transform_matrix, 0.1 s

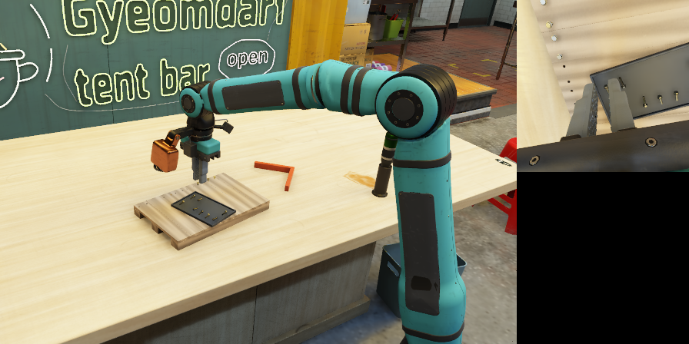R 726 190 88, 0 0 -100, -98 -18 0, 14. Base. Camera -257 784 725, 68 -56 -47, -60 -80 7
matrix: 0.179 -0.984 -0.003 0.726 -0.984 -0.179 -0.002 0.190 0.002 0.003 -1.000 0.088; gripper: 0.014
base: 0.000 0.000 0.000

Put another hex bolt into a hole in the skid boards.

matrix: 0.214 -0.973 -0.087 0.683 -0.897 -0.231 0.377 0.204 -0.387 -0.003 -0.922 0.092
